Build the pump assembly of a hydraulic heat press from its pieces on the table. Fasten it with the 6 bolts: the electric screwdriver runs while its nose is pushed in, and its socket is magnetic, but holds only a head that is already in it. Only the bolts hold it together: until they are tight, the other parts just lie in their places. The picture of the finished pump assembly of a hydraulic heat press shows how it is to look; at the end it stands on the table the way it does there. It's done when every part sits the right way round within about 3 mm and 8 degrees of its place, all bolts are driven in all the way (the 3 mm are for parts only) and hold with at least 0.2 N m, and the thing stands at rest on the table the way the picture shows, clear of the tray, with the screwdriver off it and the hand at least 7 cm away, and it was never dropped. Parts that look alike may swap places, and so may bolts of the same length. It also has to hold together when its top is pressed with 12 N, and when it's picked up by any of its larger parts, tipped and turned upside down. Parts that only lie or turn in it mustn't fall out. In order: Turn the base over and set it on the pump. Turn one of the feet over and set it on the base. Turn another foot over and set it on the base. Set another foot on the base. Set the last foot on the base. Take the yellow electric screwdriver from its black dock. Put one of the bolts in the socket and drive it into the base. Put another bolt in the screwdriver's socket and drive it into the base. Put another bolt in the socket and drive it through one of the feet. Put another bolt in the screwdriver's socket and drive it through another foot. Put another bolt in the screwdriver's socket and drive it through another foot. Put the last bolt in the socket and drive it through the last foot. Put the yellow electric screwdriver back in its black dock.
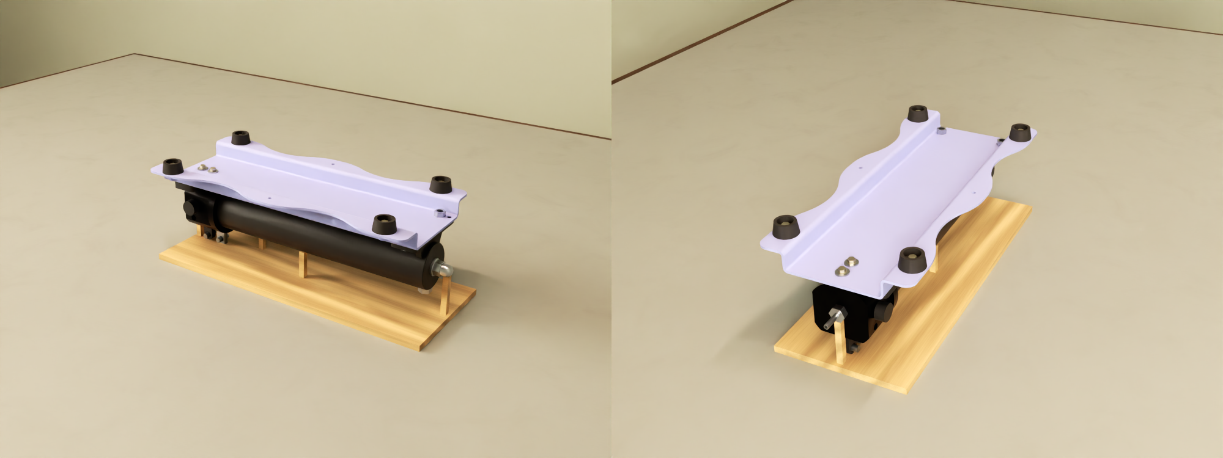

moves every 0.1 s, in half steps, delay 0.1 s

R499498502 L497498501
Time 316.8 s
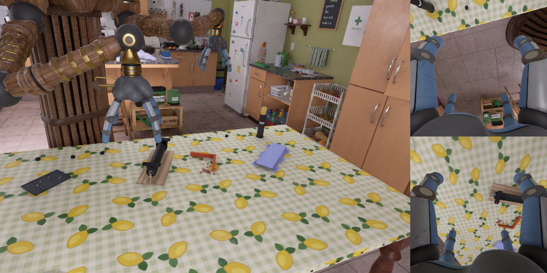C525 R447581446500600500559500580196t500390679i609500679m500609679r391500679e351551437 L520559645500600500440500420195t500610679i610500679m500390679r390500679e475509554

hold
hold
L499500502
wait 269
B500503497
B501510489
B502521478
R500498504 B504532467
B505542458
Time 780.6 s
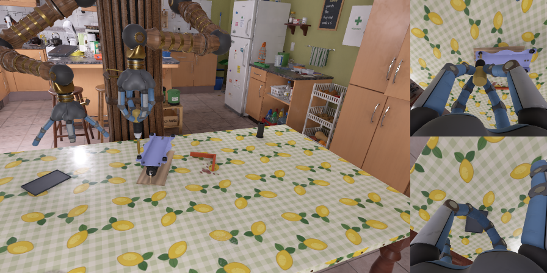C525 R367622495500600500542500409000t500493662i635500666m500507662r364500666e277538545 L442582476499600498436501577024t500527677i521499678m500484677r480499678e519517549

L502502501t497465476
L501502503t497465476
L501502503t497465476e497494496
L501502503t497465476
Lt497465476
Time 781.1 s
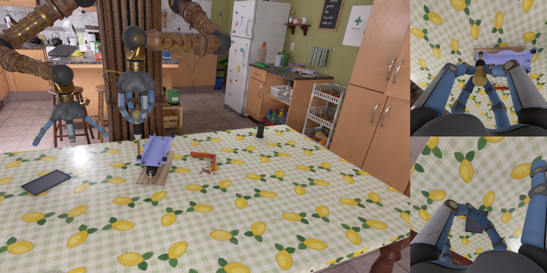C525 R367622495500600500542500409000t500493662i635500666m500507662r364500666e277537545 L442583475499600498436501577024t500527677i521499678m500484677r480499678e519517549

Lt497465476
Lt497465476
Lt497465476
Lt497465476
Lt497465476
Lt497465476
Lt497465476
Lt497465476
Lt497465476
Lt497465476
Lt497465476
Lt497465476
L503498504t497465476
L503502504t497465476
L503504504t497465476
L503502504t497465476
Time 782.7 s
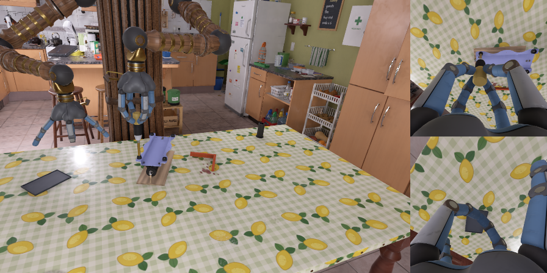C525 R367622495500600500542500409000t500493662i635500666m500507662r364500666e277537545 L442584475499600498436501577024t500527677i521499678m500484677r480499678e519517550

L503500504t497465476
Lt497465476
Lt497465476
Lt497465476
Lt497465476
Lt497465476
Lt497465476
Lt497465476
Lt497465476
Lt497465476
Lt497465476
Lt497465476
Lt497465476
L501494503t497465476
L500488504t497465475
L499488502t497465476
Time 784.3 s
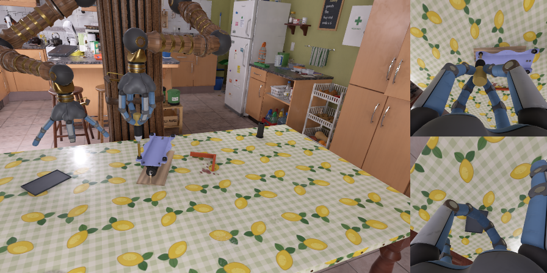C525 R367622495500600500542500409000t500493662i635500666m500507662r364500666e277537545 L443585475499600498436501577024t500527677i521499678m500484677r480499678e519517550

Lt497465476
L501498503t497465476
L500502504t497465476
L500504504t497465476
L500504504t497465476
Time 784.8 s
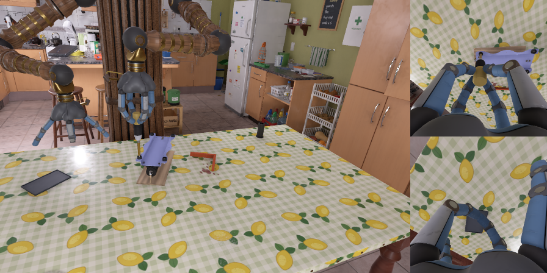C525 R367622495500600500542500409000t500493662i635500666m500507662r364500666e277537545 L442584475499600498436501577024t500527677i521499678m500484677r480499678e519517550

L501502503t497465475
Lt497465476
Lt497465476r537510473
Lt497465476
Lt497465476r538510472
Lt497465476
Lt497465475i464511474
Lt497465476r537510473
Lt497465476
Lt497465476
Lt497465476r538510472
Lt497465476m499523485
Lt497465476r537510473
L501502503t497465476
L501504503t497465476
L500508504t497465476
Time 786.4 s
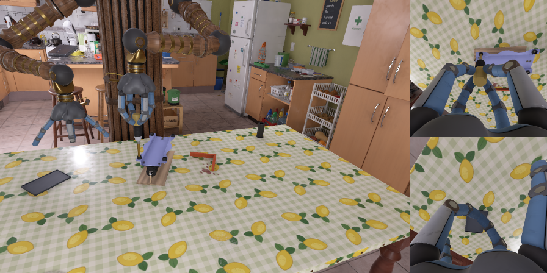C525 R367622495500600500542500409000t500493662i635500666m500507662r364500666e277537545 L442585475499600498436501577024t500527677i521499678m500484677r480499678e518517550

L500510504t497465476
L501508503t497465476
Lt497465475
Lt497465475
Lt497465475
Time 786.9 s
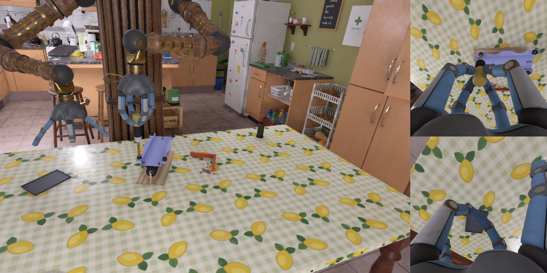C525 R367622495500600500543500409000t500493662i635500666m500507662r364500666e277537545 L442586475499600498436501577024t500527677i521499678m500484677r480499677e518518550

Lt497465476
Lt497465476
Lt497465476
Lt497465476
Lt497465476
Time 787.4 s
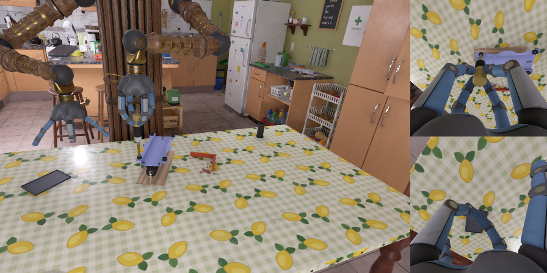C525 R367622495500600500542500409000t500493662i635500666m500507662r364500666e277537545 L442586475499600498436501577024t500527677i521499678m500484677r480499678e518518550

Lt497465476
Lt497465476
Lt497465476
Lt497465476
Lt497465476
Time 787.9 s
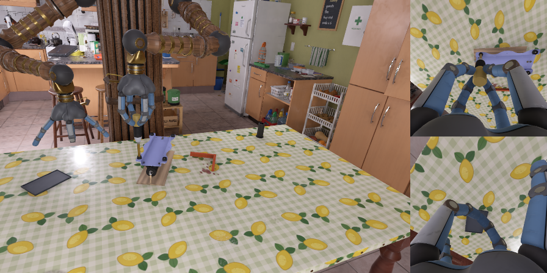C525 R367622495500600500542500409000t500493662i635500666m500507662r364500666e277537545 L442586475499600498436501577024t500527677i521499678m500484677r480499678e518518550

Lt497465476
Lt497465476
Lt497465476
Lt497465476
Lt497465476
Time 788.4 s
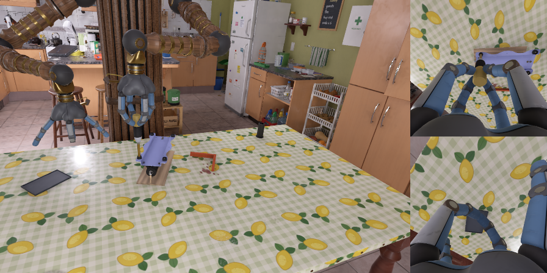C525 R367622495500600500542500409000t500493662i635500666m500507662r364500666e277537545 L442586475499600498436501577024t500527677i521499678m500484677r480499678e518518550

Lt497465476
Lt497465476
Lt497465476
Lt497465476
Lt497465476
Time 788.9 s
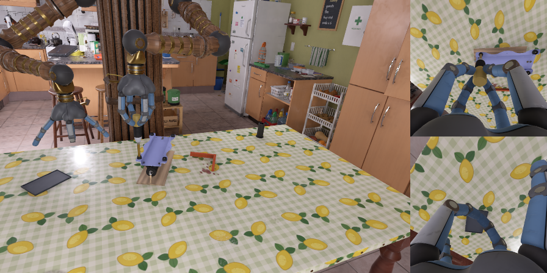C525 R367622495500600500542500409000t500493662i635500666m500507662r364500666e277537545 L442586475499600498436501577024t500527677i521499678m500484677r480499678e518518550

Lt497465476
L501504503t497465476
L501508503t497465476
Lt497465476
Lt497465476
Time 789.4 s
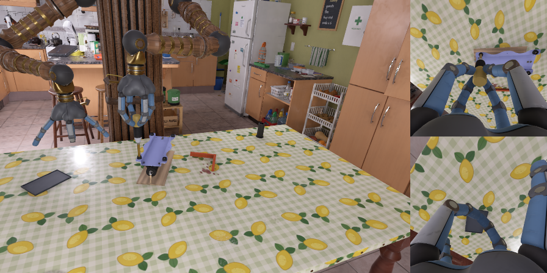C525 R367622495500600500543500409000t500493662i635500666m500507662r364500666e277537545 L442587475499600498436501577024t500527677i521499678m500484677r480499678e518518550

L501506503t497465476
Lt497465476
L503506504t497465476r536511474
Lt497465476
Lt497465476
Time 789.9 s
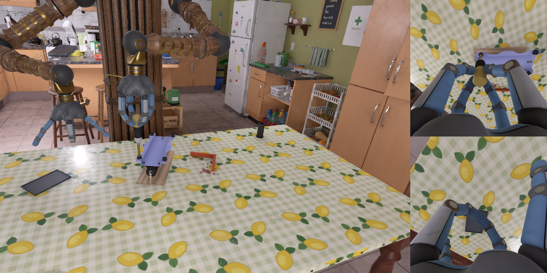C525 R367622495500600500543500409000t500493662i635500666m500507662r364500666e277537545 L442587475499600498436501577024t500527677i521499678m500484677r480499678e518518550

L501506503t497465476
Lt497465476
L501508503t497465476
Lt497465476
L502506505t497465476
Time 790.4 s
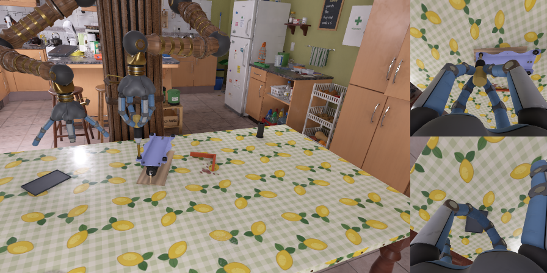C525 R367622495500600500543500409000t500493662i635500666m500507662r364500666e277537545 L442587475499600498436501577024t500527677i521499678m500484677r480499678e518519550

Lt497465476
L501506503t497465476
Lt497465476
L501506503t497465476
Lt497465476i467515476m505523485r537507475
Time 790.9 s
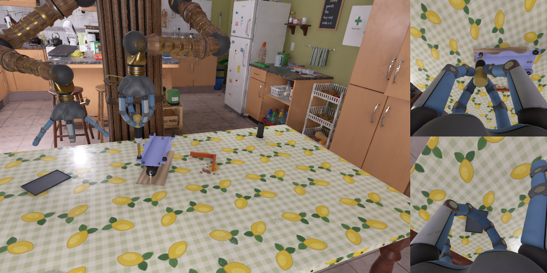C525 R367622495500600500543500409000t500493662i635500666m500507662r364500666e277537545 L442587475499600498436501576024t500527677i518496676m494484677r477502678e518519550

L501506503498502499500t497465476i469517476r538505474
Lt497465476r540507472
Lt497465476r541507470
Lt497465476i466514475r540508471
Lt497465476r538509472
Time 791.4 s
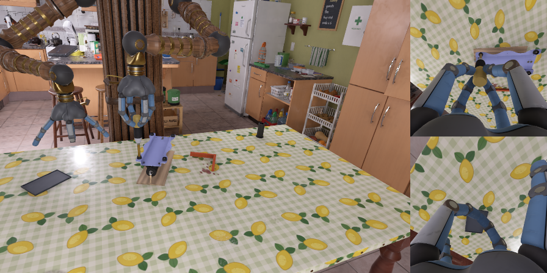C525 R367622495500600500542500409000t500493662i635500666m500507662r364500666e277537545 L442587475499600498436501577024t500527677i521499677m500484677r480499677e518519550

Lt497465476r537509473
Lt497465476
Lt497465476r538509472
Lt497465476
L501504503t497465476
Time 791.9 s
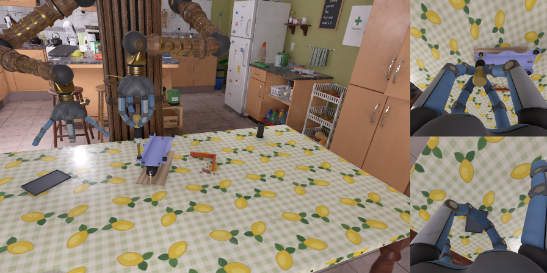C525 R367622495500600500542500409000t500493662i635500666m500507662r364500666e277537545 L442587475499600498436501577024t500527677i521499677m500484677r480499677e518519550

L501498503t497465476
L501496503t497465476
L501496503t497465476
L501496503t497465476
Lt497465476
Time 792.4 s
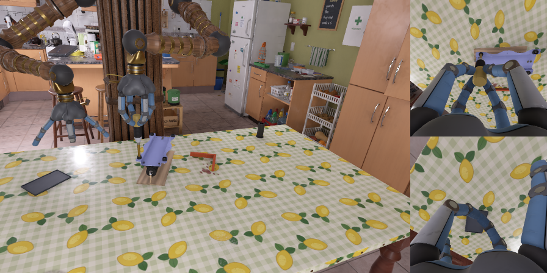C525 R367622495500600500543500409000t500493662i635500666m500507662r364500666e277537545 L442586475499600498436501577024t500527677i521499677m500484677r480499677e518518550

Lt497465476
Lt497465476
Lt497465476r538510472
Lt497465476
Lt497465476
Lt497465476
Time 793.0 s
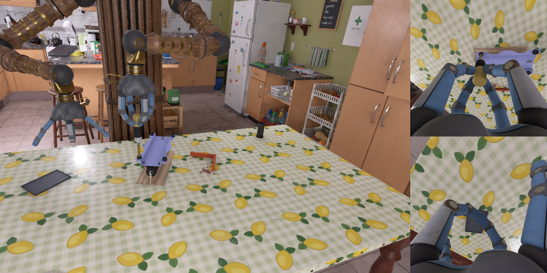C525 R367622495500600500542500409000t500493662i635500666m500507662r364500666e277537545 L442586475499600498436501577024t500527677i521499678m500484677r480499677e518518550

Lt497465476
Lt497465476
Lt497465476
Lt497465476
Lt497465476
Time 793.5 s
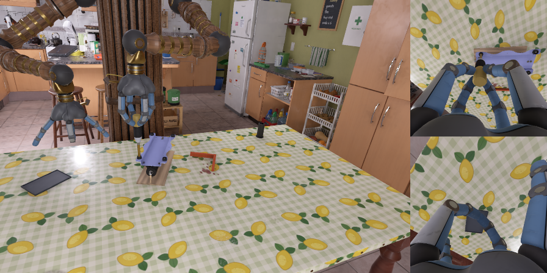C525 R367622495500600500542500409000t500493662i635500666m500507662r364500666e277537545 L442586475499600498436501577024t500527677i521499678m500484677r480499677e518518550

Lt497465476
Lt497465476
Lt497465476
Lt497465476
Lt497465476
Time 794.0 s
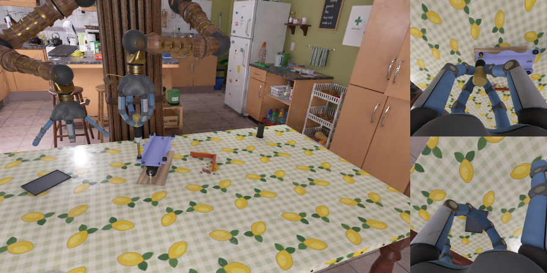C525 R367622495500600500542500409000t500493662i635500666m500507662r364500666e277537545 L442586475499600498436501577024t500527677i521499678m500484677r480499677e518518550

Lt497465476
Lt497465476
Lt497465476
Lt497465476
Lt497465476m500524485
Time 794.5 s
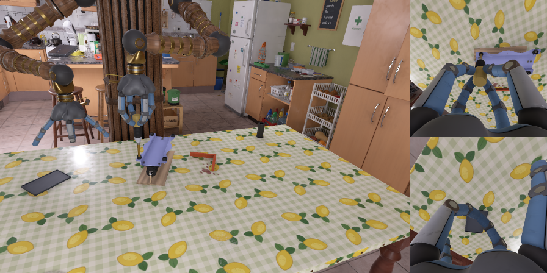C525 R367622495500600500543500409000t500493662i635500666m500507662r364500666e277537545 L442586475499600498436501577024t500527677i521499678m500484677r480499677e518518550

Lt497465476
Lt497465476
Lt497465476
Lt497465476
Lt497465476
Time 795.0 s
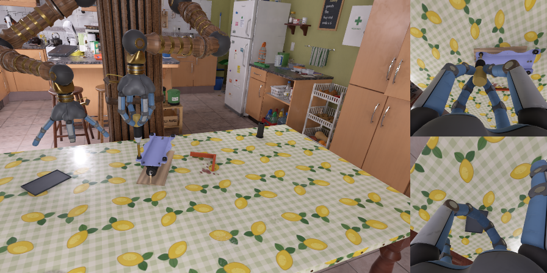C525 R367622495500600500543500409000t500493662i635500666m500507662r364500666e277537545 L442586475499600498436501577024t500527677i521499678m500484677r480499677e518518550

Lt497465476
Lt497465476
Lt497465476
Lt497465476
Lt497465476
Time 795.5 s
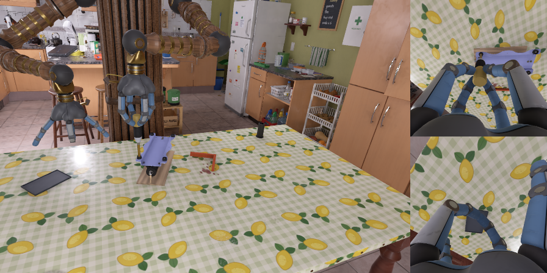C525 R367622495500600500542500409000t500493662i635500666m500507662r364500666e277537545 L442586475499600498436501577024t500527677i521499678m500484677r480499677e518518550

Lt497465476
Lt497465476
Lt497465476
Lt497465476
Lt497465476
Lt497465476
L503496504t497465476
L503488504t497465476
L504476506t497465476e503486495
L513462515t497465476r539510471
L528460525t497465476
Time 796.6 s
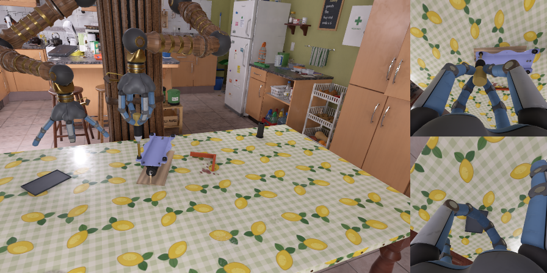C525 R367622495500600500543500409000t500493662i635500666m500507662r364500666e277537545 L443584475499600498436501577024t500527677i521499678m500483677r480499678e519517550

L551474541t497465476r538510472e550496529
L570490556t497465476
L578496564t497465476
L577494566t497465476e566508561
L577492566t497465476
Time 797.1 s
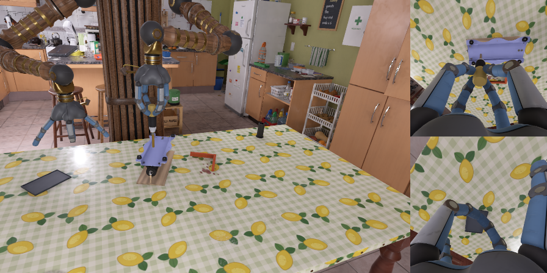C525 R367622495500600500543500409000t500493662i635500666m500507662r364500666e277538545 L457579487499600497436502577024t500527677i521499678m500484677r480499678e534518561

L575492565t497465476e562504565
L575494565t497465476
L579496565t497465476e557502574
L579496565t497465476
L579496565t497465476e549498582
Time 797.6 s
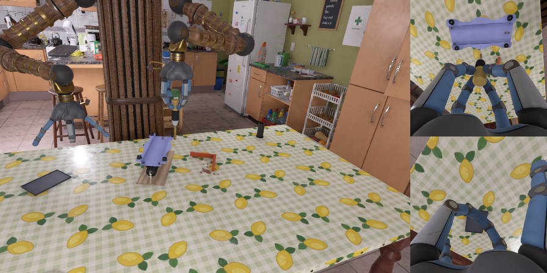C525 R367622495500600500542500409000t500493662i635500666m500507662r364500666e276538545 L478578505499600497436502577024t500527677i521499678m500484677r480499678e552519581

L577498566500500500500t497465476
L575498565t497465476
L573498564t497465476e538494583
L574496563t497465476
L578498564t497465476m499524484
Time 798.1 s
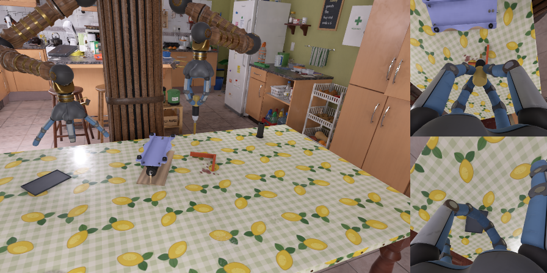C525 R367622495500600500543500409000t500493662i635500666m500507662r364500666e277537545 L499577523499600496436503577024t500527677i521499678m500484677r480499678e565520607

L580498563t497465476e527488591
L579496563t497465476
L576496564t497465476i465512475
L573494564t497465476e511482592
L573494564t497465476m500524484
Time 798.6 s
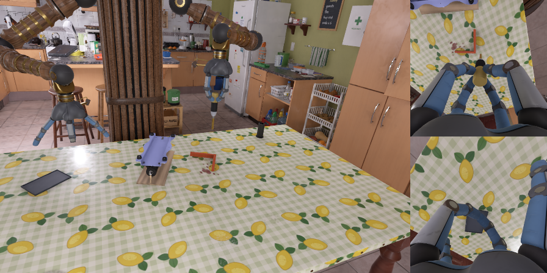C525 R368622495500600500542500409000t500493662i635500666m500507662r364500666e276538545 L521577540499600496436502577024t500527677i521499678m500484677r480499678e571517635

L573496560t497465476
L573498560t497465476e500480582
L573496560t497465476
L574494563t497465476
L576492564t497465476e488480579
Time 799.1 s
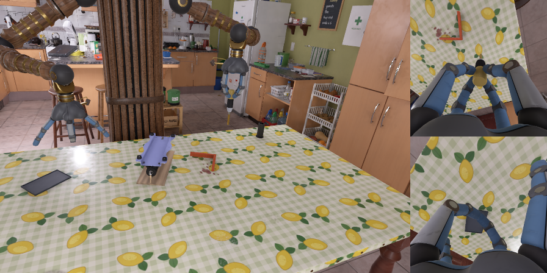C525 R368621495500600500543500409000t500493662i635500666m500507662r364500666e277537545 L542577557499600496436502577024t500527677i521499678m500484677r480499678e571512661

L576492564t497465476
L572494562t497465476e485480568
L570496561t497465476
L572496562t497465476e481480562
L573494564t497465476
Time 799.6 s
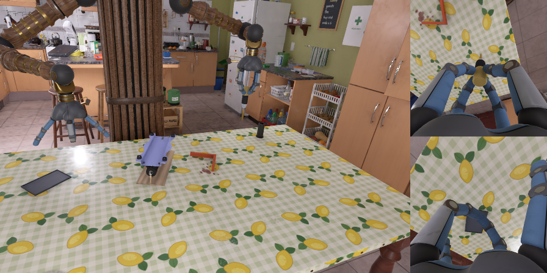C525 R368621495500600500543500409000t500493662i635500666m500507662r364500666e277537545 L563576575499600496436502577024t500527677i521499678m500484677r480499678e566507682

L572494566499500497500t497465476e479482557
L572494566t497465476
L576492564t497465476
L576496559t497465476e487482531
L564506551t497465476e495462524
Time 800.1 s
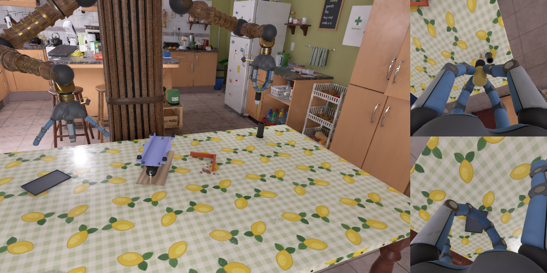C525 R368621495500600500542500409000t500493662i635500666m500507662r364500666e277537545 L584575593500600496436503577024t500527677i521499678m500484677r480499677e559503697

L551516542t497465476e506436516
L530532526t497465476e506462505
L510540512t497465476
L501534503t497465476
L499520502t497465476
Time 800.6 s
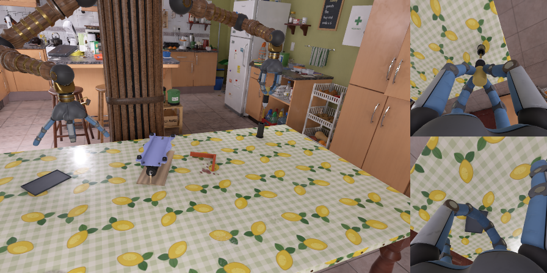C525 R368622495500600500543500409000t500493662i635500666m500507662r364500666e277538544 L597583602499600496436503577024t500527677i521499678m500484677r480499677e559496701

L496508500t497465476
Lt497465476e501498498
Lt497465476
Lt497465476
L497496501499500502500t497465476
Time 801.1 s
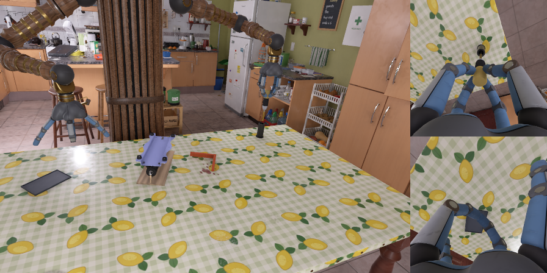C525 R368621495500600500543500409000t500493662i635500666m500507662r364500666e277537545 L597586602500600496436503577024t500527677i521499678m500484677r480499677e559497701

Lt497465476
Lt497465476
Lt497465476
Lt497465476
Lt497465476
L496502503t497465476
L496510503t497465476
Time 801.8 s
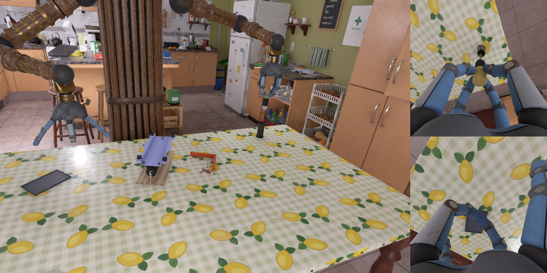C525 R368621495500600500543500409000t500493662i635500666m500507662r364500666e277537545 L597586602499600496436503577024t500527677i521499678m500484677r480499677e559498701

L498524504t497465476
L498542504t497465476e501520494
L497554501t497466476
L496558498t497466476
L496552500t497465476
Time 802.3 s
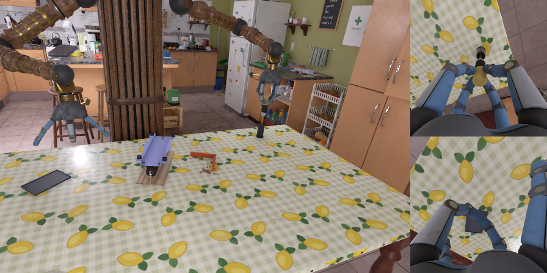C525 R368621495500600500542500409000t500493662i635500666m500507662r364500666e277538544 L597598602499600496436503577024t500527677i521499678m500484677r480499677e558503700

L496544505t497465476
L496530505t497465476
L496518505t497466476e500506496
L497512501t497466476
L497510501t497465477
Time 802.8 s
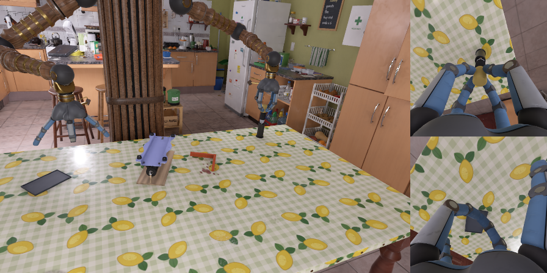C525 R368621495500600500542500409000t500493662i635500666m500507662r364500666e277538544 L596608603499600496436503577024t500527677i521499678m500484677r480499677e557509698

L497508501t497465477i465511475
L499506502t497465476
L499502502t497466476
Lt497466476m499525484
Lt497466477
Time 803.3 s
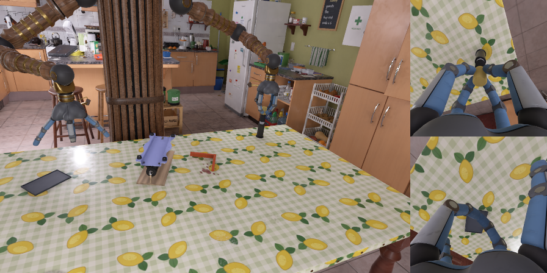C525 R368621495500600500543500409000t500493662i635500666m500507662r364500666e277538544 L597611603499600496436503577024t500527677i521499678m500484677r480499678e557511697

Lt497465477
Lt497465476
Lt497465476
Lt497466476
Lt497466476
Lt497466477
Lt497465477
L497498501t498478487i477507486m500515491r525506485
Lt500496498i496501498m500503499r505501498
Lt500501500i501500500m500499500r499500500
Lt500501500i501500500m500499500r499500500
Lt500501499i501500499m500498499r499500499
Lt500501499i501501499m500498499r498501499
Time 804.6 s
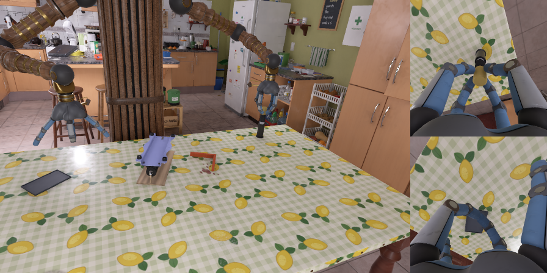C525 R368621495500600500543500409000t500493662i635500666m500507662r364500666e277538544 L597611603499600496436503577029t500530678i524499678m500482678r478499678e557511697

Lt500508500i510501500m500489500r489501500
Lt500516501i518501501m500480502r480501501
Lt500518501i520501501m500476502r479501501
Li514500501m500482502r485500501
Lt500504500
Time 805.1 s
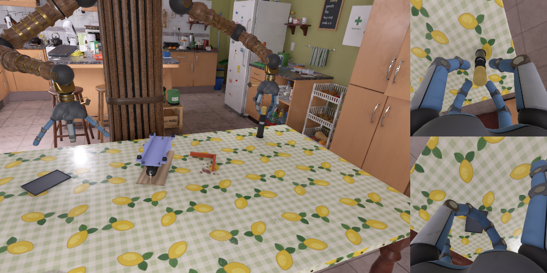C525 R368621495500600500543500409000t500493662i635500666m500507662r364500666e277538544 L597611603499600496436503577068t500548678i542500678m500460679r458500679e557511697

Lt500499500i503500500m500495500r497500500
Lt500497501
hold
L497496501t500499500
L497490501
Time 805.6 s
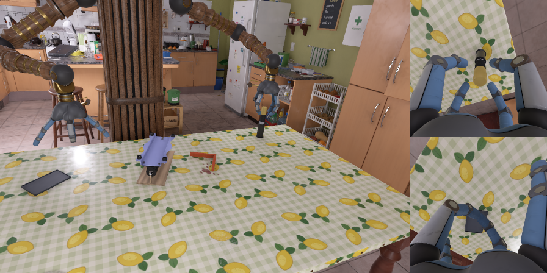C525 R368621495500600500542500409000t500493662i635500666m500507662r364500666e277538544 L597611603499600496436503577075t500547679i547500679m500453679r453500679e557511697

L498478499
L498462499
L497450501
L496440503e507466508
L498438504
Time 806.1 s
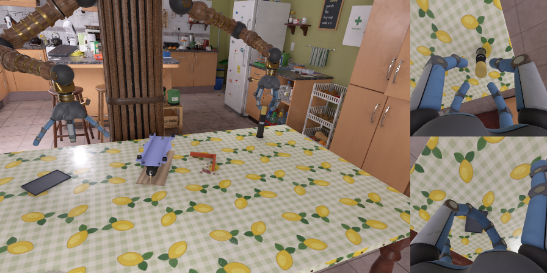C525 R368622495500600500543500409000t500493662i635500666m500507662r364500666e277538544 L597602603499600496436503577075t500547679i547500679m500453679r453500679e557507699

L497446501
L496458503500500500500
L497472501
L500482500
hold
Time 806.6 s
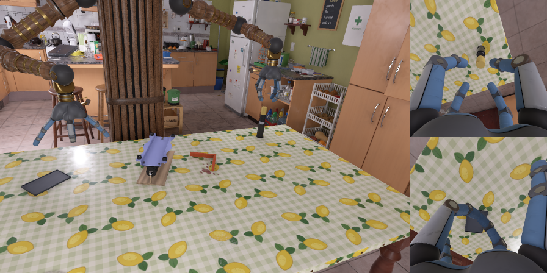C525 R368621495500600500542500409000t500493662i635500666m500507662r364500666e277538544 L597590603500600496436503577075t500547679i547500679m500453679r453500679e558500701

hold
hold
hold
hold
hold
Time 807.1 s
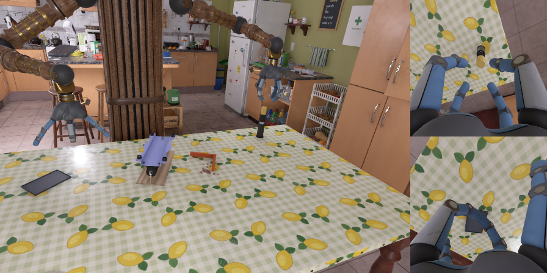C525 R368621495500600500542500409000t500493662i635500666m500507662r364500666e277538544 L597590603499600496436503577075t500547679i547500679m500453679r453500679e558500701

hold
hold
hold
hold
hold
